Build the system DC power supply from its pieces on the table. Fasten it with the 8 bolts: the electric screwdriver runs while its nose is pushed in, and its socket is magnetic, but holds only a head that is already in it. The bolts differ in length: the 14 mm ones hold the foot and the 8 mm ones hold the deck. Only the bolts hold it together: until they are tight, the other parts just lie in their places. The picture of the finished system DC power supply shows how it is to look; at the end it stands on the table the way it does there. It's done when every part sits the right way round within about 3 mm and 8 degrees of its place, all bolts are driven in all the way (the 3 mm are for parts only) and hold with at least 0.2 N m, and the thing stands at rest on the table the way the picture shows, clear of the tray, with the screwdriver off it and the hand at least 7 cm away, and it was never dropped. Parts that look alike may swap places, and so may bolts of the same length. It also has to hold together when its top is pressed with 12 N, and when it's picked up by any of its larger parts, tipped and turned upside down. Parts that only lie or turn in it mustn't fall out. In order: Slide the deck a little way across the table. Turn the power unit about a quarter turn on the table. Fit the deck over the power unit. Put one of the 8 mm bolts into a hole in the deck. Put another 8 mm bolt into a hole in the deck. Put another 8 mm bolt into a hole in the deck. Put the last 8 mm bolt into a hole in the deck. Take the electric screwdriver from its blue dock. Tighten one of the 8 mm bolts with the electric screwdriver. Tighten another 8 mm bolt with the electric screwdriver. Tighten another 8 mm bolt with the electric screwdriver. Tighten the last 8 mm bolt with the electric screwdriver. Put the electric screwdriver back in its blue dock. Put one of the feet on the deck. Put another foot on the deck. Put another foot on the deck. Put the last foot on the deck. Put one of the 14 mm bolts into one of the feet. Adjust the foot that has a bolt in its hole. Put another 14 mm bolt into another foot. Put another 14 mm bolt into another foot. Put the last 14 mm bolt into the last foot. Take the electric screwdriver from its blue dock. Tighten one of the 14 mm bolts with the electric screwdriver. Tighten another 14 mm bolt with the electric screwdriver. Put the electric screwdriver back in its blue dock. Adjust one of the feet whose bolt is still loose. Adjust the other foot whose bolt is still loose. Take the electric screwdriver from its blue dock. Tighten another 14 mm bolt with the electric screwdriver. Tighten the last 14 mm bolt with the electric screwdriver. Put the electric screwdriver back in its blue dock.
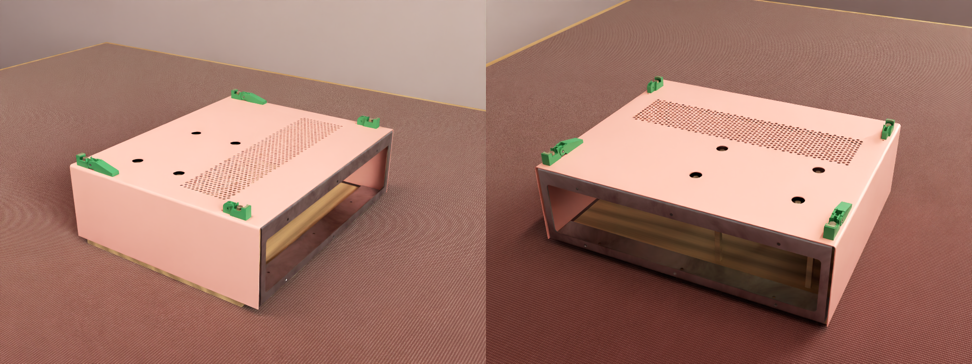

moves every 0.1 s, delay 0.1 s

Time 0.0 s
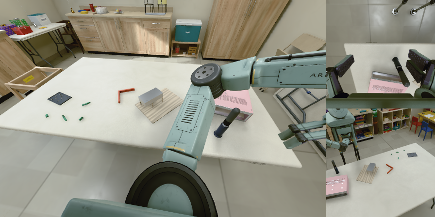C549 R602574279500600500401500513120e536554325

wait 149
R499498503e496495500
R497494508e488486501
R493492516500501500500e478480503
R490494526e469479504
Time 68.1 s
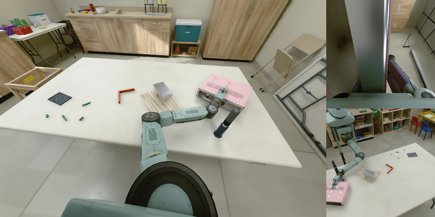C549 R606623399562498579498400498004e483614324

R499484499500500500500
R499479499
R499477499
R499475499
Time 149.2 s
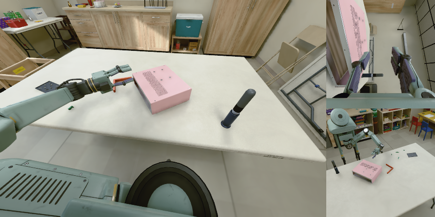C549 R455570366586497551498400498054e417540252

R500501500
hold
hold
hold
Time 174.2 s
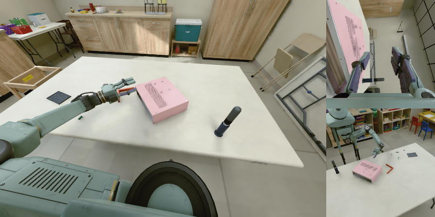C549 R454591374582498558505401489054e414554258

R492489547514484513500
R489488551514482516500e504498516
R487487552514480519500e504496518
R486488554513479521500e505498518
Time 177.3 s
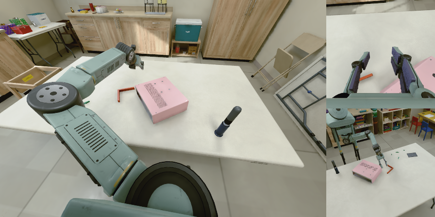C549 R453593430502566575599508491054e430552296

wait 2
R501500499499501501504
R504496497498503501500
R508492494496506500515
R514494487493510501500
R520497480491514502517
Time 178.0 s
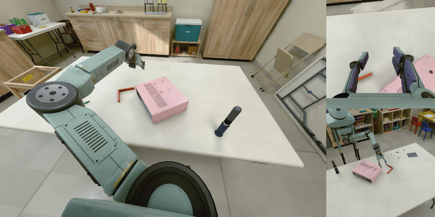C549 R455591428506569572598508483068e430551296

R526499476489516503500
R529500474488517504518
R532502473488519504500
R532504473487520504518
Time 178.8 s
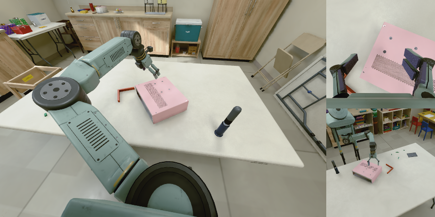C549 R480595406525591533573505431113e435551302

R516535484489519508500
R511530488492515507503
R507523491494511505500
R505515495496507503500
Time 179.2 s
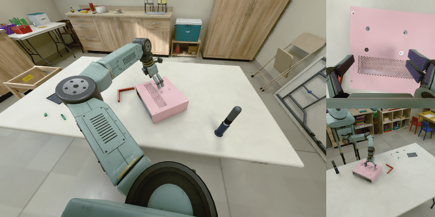C549 R486610399520597513551501414120e440555308

R502508498498504502500
hold
hold
hold
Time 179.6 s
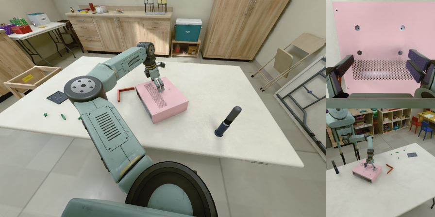C549 R487612398518598510547500412120e440555309

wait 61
R501497497500503501500
R502493492500508501500
R505492482499515502500
R509495473499521503500
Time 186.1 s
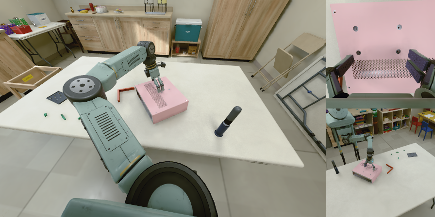C549 R488611396518598508539500408120e440554308

R512497465499526504500
R512499462499528504500
R513499460500529504500
R514500460500530504500
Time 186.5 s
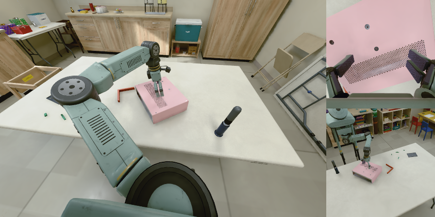C549 R493609380513599501500501400120e435552303

R513501460500530504500
R512501460500530504500
R511501460500530504500
R512501459501530504500
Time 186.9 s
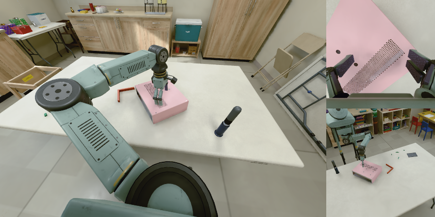C549 R499610363507600498456501410120e432551298

R511503461501529503500
R510504465501527503500
R508507475501521502500
R505509485501515501500
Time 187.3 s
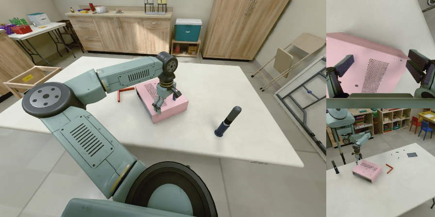C549 R503611347501600500423500437120e429552294

R502507493500508500500
R501503498
hold
hold
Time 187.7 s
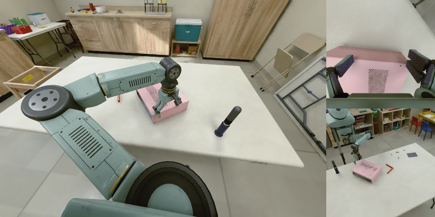C549 R504613344500600500417500445120e428553294

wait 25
R500501500
R500505501
R499510501
R499512500
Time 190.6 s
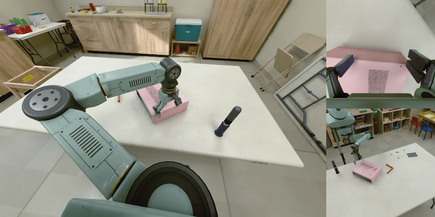C549 R504615344500600500417500445120e428554295

R499513499
R500511499
R500509500
R500505500
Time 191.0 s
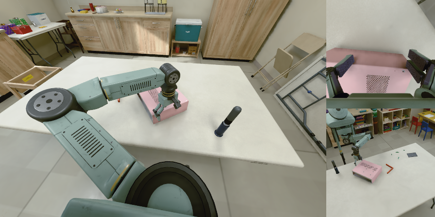C549 R504620344500600500417500445120e428556295

hold
hold
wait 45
R500500501
R500500502500501501500
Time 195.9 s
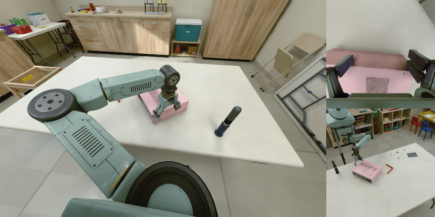C549 R504621344500600500417500445120e428556295

hold
R500500501500500500500
R499500501
R499499501
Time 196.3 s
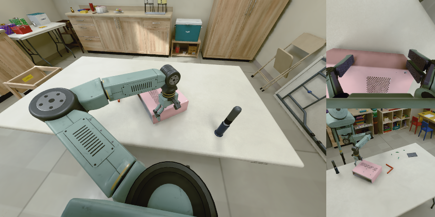C549 R504621345500600500416500445120e428556295

R500500501
R500500501
R499500502
hold
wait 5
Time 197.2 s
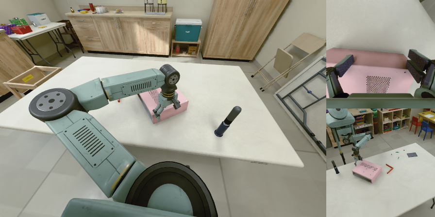C549 R504621345500600500416500445120e428556296

hold
hold
hold
hold
hold
hold
hold
hold
hold
hold
hold
hold
hold
hold
hold
hold
hold
hold
hold
hold
hold
hold
hold
hold
hold
hold
hold
hold
hold
hold
hold
hold
hold
hold
hold
hold
hold
hold
hold
hold
R499500503
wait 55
R500500501
R501499499
R501496498
R501488497
R500481500500498500500
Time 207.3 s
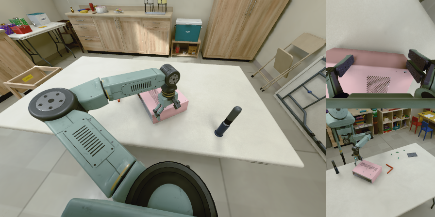C549 R504619345500600500416500445120e428555295

R498477507499490499500
R495479517498482498500
R492487527497477497500
R489494535497473497500
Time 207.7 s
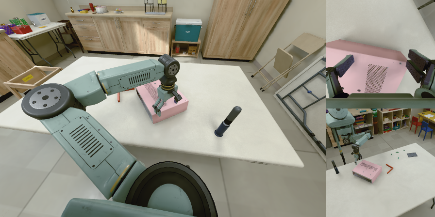C549 R502610350502600498428500430120e430551296

R487498538498472497500
R487500539499472497500
R487501540499471496500
R488501539500472496500
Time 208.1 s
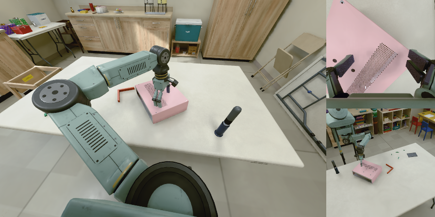C549 R497609366508600496464500407120e433552300

R488501540501472496500
R488501539501472497500
R488501539501471496500
R488502538501472496500
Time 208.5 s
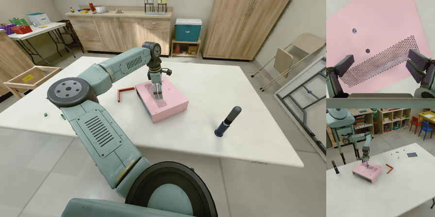C549 R491609384515599501508500400120e437554306

R490504533501475497500
R493505527501479498500
R495507517502485498500
R498508509502491499500
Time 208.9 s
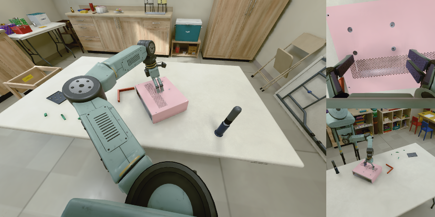C549 R487611397518598507542499409120e441556309

hold
R501501501
hold
R500500500
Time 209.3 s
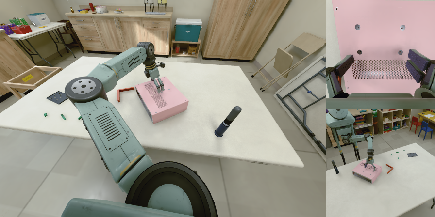C549 R487613399518598509547500412120e441556309

hold
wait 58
R500498500
R500494500
R500489500
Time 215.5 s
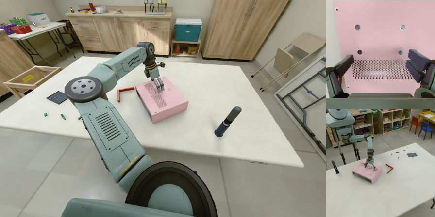C549 R487612398518598509546500411120e441556309

R500485500
R500485501
R500489500
R500494500
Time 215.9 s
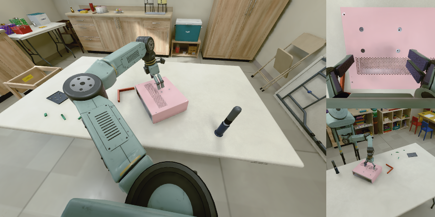C549 R487606399518598510546500411120e441553309

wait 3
R500500500
hold
hold
B500503500
B500507500
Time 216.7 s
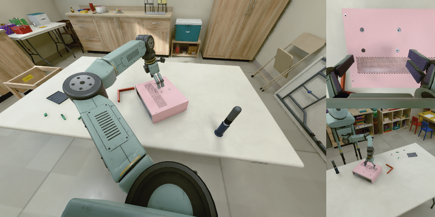C549 R487605399518598510546500411120e441553309

B500511500
B500514500
B500518500
B500522500
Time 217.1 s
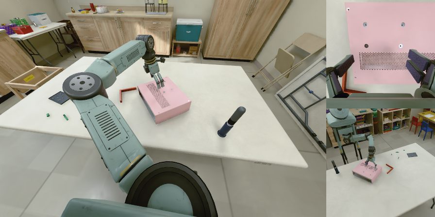C549 R487605399518598510546500411120e441553309

B500526500
B500529499
B500532499
B500534500
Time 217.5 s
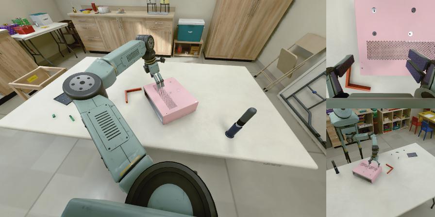C549 R487605399518598510546500411120e441553309

B500536500
B500539500
B500541499
B500542499
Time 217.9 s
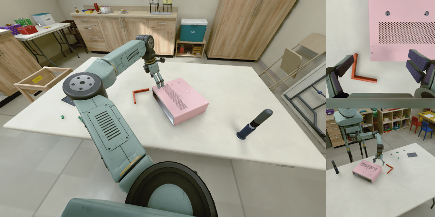C549 R487605399518598510546500411120e442553309

B500542500
B500542500
B500543500
B500544499
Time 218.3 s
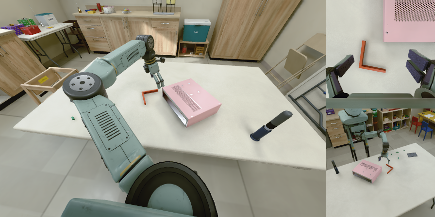C549 R487605399518598510546500411120e441553309

B500543499
B500541500
B500541500
B500539500
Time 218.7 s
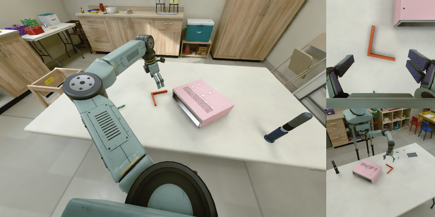C549 R487605399518598509546500411120e442553309

B500537500
B500534500
B500531499
B500529499
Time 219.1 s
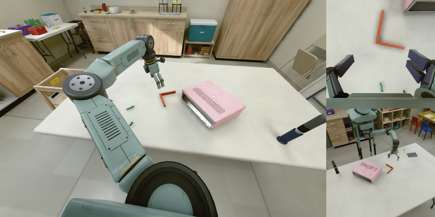C549 R487605399518598509546500411120e442553309

B500526500
B500522500
B500519500
B500515500
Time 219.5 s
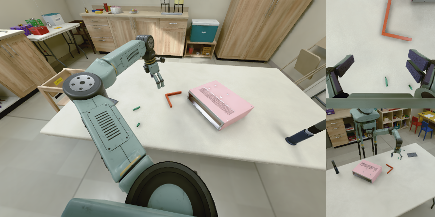C549 R487605399518598509546500411120e442553309

B500511500
B500506500
B500503500
hold
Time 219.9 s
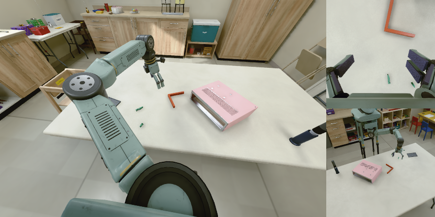C549 R487605399518598509546500411120e442553309

hold
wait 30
R498500500
R491502498500499500500
R482504497500497500500
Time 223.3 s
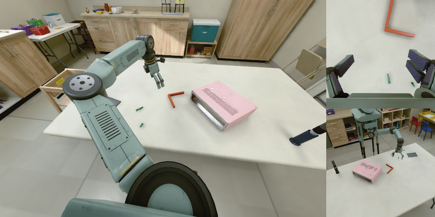C549 R486605399518598510547500411120e441553309

R472505495500496500500
R463507494500495499500
R456510494500494499500
R452511494500493500500
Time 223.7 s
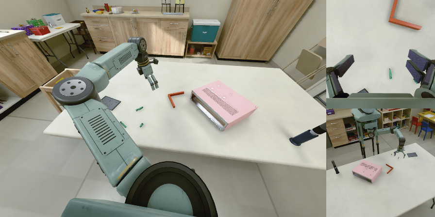C549 R472608396518598511552500415120e434555302

R452510492501493500500
R451510491501493500500
R452510492500493500500
R452510493500493500500
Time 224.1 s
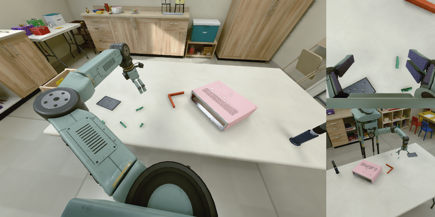C549 R451613393517598514561500421120e427558294

R451510493500493500500
R448510492500493499500
R451510492501494499500
R450510492501493500500
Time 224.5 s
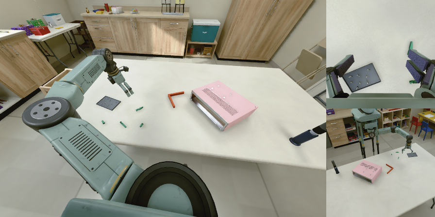C549 R429617389517597516569499428120e423562289

R452509493500493500500
R454509493500493500500
R458508493500494501500
R466507493500495501500
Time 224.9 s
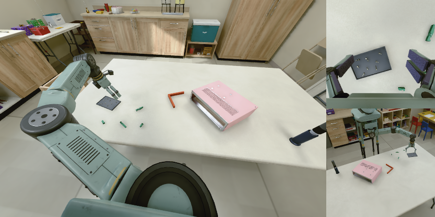C549 R408621386516597518576499435120e422565288

R475506495501496500500
R484504497
R493501499500499501500
hold
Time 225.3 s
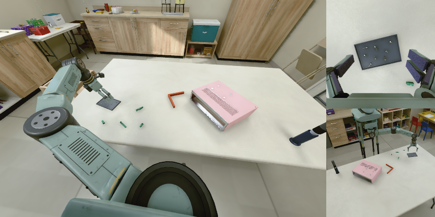C549 R398623384515597519579500439120e421567288

hold
hold
hold
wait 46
R500501500499499500490
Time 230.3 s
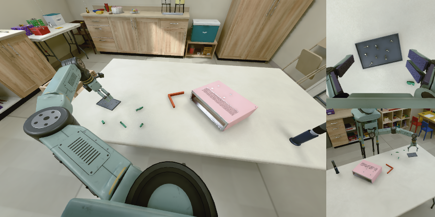C549 R398623384515597519579500439120e421566288

R499503500498495501500
R498504501497492501479
R497504500497490501500
R497505500496489501484
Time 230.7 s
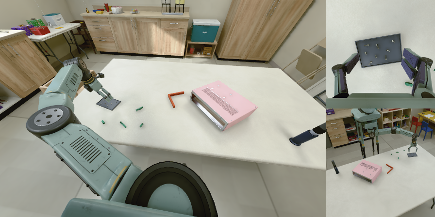C549 R398625384511598517585499448098e422566289

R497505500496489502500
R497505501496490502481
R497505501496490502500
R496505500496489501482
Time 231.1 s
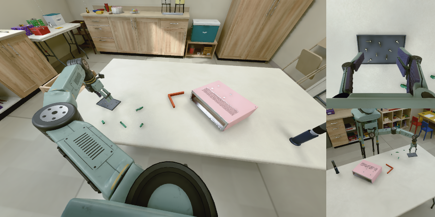C549 R396627384507599512593498463074e424566292

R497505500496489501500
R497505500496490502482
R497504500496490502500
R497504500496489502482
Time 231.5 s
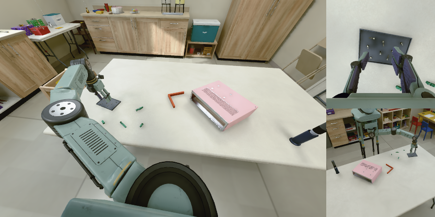C549 R395629384503600507598498478050e427566296

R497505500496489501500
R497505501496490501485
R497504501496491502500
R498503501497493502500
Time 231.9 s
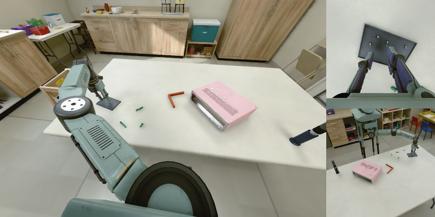C549 R393631384501600501600499494030e431568302

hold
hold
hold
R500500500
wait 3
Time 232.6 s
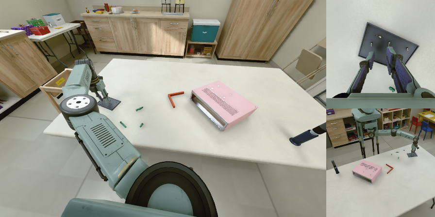C549 R393631385500600500600500497030e432568303

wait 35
R500500500500500500510
R501499500502500500500
R502497500503501499521
R502495499504502499500
R503495500504502500516
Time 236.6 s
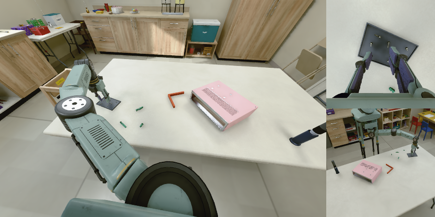C549 R394630385501600503600500496052e429567299

R502495500504501500500
R502495500504502499519
R503495499504502499500
R503495499504502499518
